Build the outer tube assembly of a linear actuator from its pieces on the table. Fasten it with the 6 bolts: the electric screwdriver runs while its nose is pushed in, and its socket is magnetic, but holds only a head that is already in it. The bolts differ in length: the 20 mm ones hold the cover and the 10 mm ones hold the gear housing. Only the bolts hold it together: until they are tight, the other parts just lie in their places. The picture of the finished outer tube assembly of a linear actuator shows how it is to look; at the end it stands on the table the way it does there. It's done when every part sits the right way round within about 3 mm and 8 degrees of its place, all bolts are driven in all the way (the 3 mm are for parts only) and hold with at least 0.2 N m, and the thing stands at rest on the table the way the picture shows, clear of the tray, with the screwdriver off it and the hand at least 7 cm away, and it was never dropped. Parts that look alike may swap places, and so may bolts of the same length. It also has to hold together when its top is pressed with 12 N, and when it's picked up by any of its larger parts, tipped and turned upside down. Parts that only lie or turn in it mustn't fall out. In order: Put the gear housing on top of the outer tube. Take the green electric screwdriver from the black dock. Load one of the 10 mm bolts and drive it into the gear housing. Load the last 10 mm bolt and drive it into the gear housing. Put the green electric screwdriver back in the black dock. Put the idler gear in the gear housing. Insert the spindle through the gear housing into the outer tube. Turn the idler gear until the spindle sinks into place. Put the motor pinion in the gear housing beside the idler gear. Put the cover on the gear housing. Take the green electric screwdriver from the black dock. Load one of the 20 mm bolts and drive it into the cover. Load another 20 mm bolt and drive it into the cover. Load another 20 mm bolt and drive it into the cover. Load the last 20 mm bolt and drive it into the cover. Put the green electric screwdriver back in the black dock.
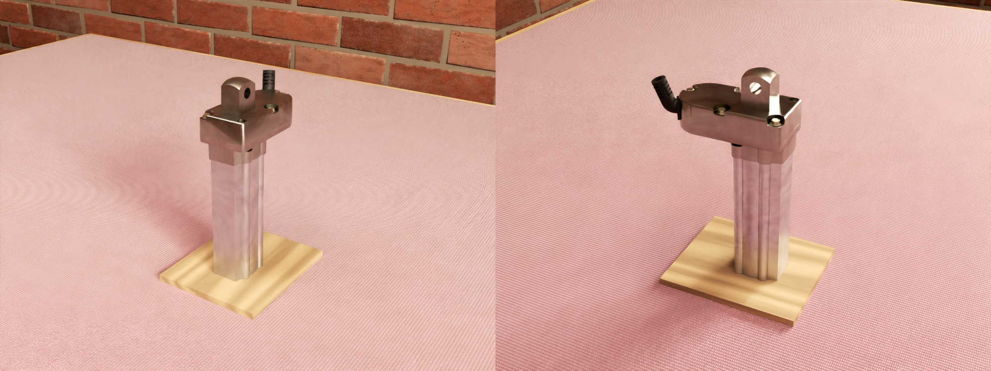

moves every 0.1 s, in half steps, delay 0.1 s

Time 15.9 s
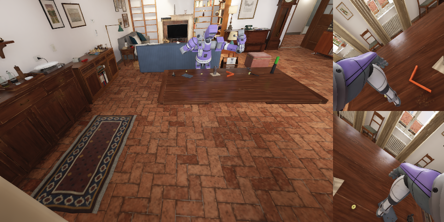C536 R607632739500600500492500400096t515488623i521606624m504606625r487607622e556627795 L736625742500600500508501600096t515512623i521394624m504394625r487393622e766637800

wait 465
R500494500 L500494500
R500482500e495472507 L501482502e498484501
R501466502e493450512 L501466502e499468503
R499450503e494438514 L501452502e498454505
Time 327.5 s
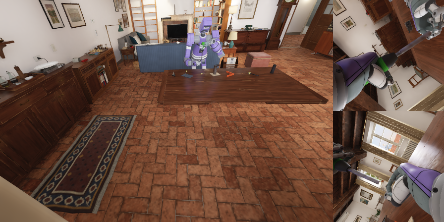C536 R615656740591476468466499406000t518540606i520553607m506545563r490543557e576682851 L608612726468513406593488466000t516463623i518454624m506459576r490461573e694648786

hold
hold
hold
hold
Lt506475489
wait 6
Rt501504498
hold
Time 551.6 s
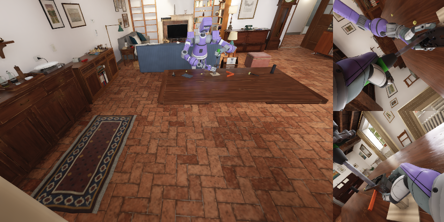C536 R662680737596524515516499401030t516526624i521571625m504572625r488572623e560643797 L661635726466515407592486464000t517461624i518454624m506460574r490461571e746637816

hold
Rr500498500
hold
hold
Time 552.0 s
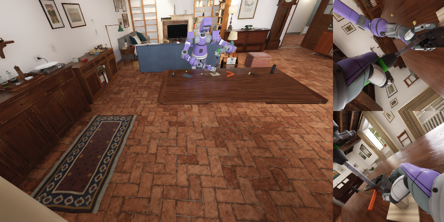C536 R662680737596524515516499401030t516526624i521571625m504572625r488572622e560643797 L661636726466515407592486464000t517461624i518454624m506460574r490461571e746637816

Rr500497499
hold
L500510500
Rr500498500
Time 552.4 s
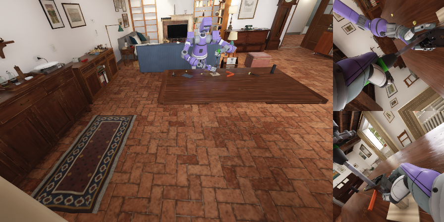C536 R662680737596524515516499401030t515526624i521571625m504572625r488572622e560643797 L661636726466515407592486464000t517461624i518454624m506460574r490461571e746638816

hold
hold
Rr500497499
hold
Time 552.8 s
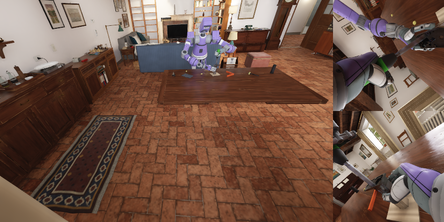C536 R662680737596524515516499401030t515526624i521571625m504572625r488572623e560643797 L661636726466515407592486464000t517461624i518454624m506460574r490461571e746638816

hold
hold
Rr500498500
hold
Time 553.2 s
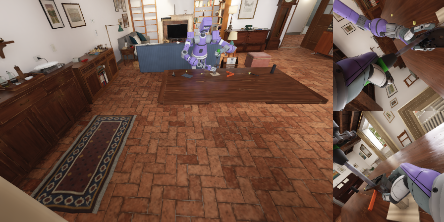C536 R662680737596524515516499401030t515526624i521571625m504572625r488572622e560643797 L661636726466515407592486464000t517461624i518454624m506460574r490461571e746638816

L498508501
hold
Rr500497499 L500510500
hold
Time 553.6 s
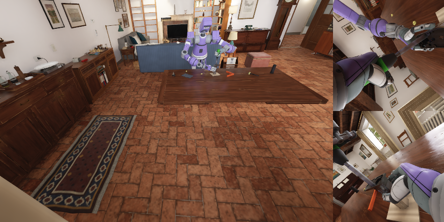C536 R662680737596524515516499401030t515526624i521571625m504572625r488572623e560643797 L660636726466515407592486464000t517461624i518454624m506460574r490461571e746638816

Rm501497499
hold
Rr501498500
hold
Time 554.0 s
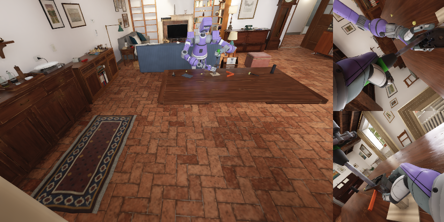C536 R662680737596524515516499401030t516526624i521571625m505572625r487572622e560643797 L661636726466515407592486464000t517461624i518454624m506460574r490461571e746638816

hold
hold
Rt501516496 L498508501
hold
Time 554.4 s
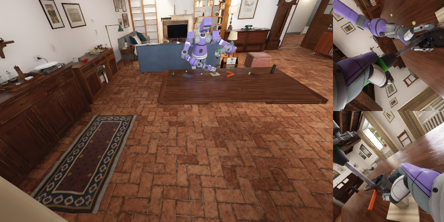C536 R662680737596524515516499401030t516526624i521571625m505572625r488572623e560643797 L661636726466515407592486464000t517461624i518454624m506460574r490461570e746638816

hold
hold
hold
hold
